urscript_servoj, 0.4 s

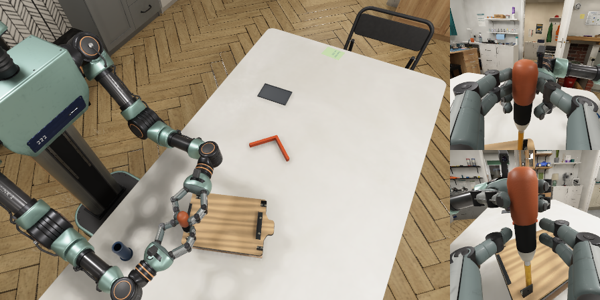R joints 39 5 53 93 -85 1, 645 -52 209, 13 99 -1, 99 -13 1, 36, tips 0 -26 144, 12 27 146, -12 27 146. L joints 34 -6 67 84 -75 12, 644 -39 254, 22 -98 3, -98 -22 0, 28, tips 0 22 144, 12 -23 146, -12 -23 146. Torso joints 671. Base. Camera 949 -234 1088, -32 46 -83, 86 51 -5
servoj([0.6846, 0.0865, 0.9222, 1.6237, -1.4899, 0.0208]) # right
rq_move(182) # right
set_thumb([0.000, -0.026, 0.144]) # right
set_index([0.012, 0.027, 0.146]) # right
set_middle([-0.012, 0.027, 0.146]) # right
servoj([0.6017, -0.1026, 1.1737, 1.4609, -1.3128, 0.2009]) # left
rq_move(199) # left
set_thumb([0.000, 0.022, 0.144]) # left
set_index([0.012, -0.023, 0.146]) # left
set_middle([-0.012, -0.023, 0.146]) # left
set_torso([0.671])
set_base([0.000, 0.000, 0.0000])

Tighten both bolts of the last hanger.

servoj([0.6822, 0.0877, 0.9360, 1.6232, -1.4894, 0.0322]) # right
rq_move(167) # right
set_thumb([0.000, -0.031, 0.145]) # right
set_index([0.012, 0.030, 0.147]) # right
set_middle([-0.012, 0.030, 0.146]) # right
servoj([0.6003, -0.1040, 1.1888, 1.4573, -1.3146, 0.2135]) # left
rq_move(228) # left
set_thumb([0.000, -0.009, 0.129]) # left
set_index([0.012, 0.006, 0.135]) # left
set_middle([-0.012, 0.004, 0.135]) # left
set_base([0.000, 0.000, -0.0001])
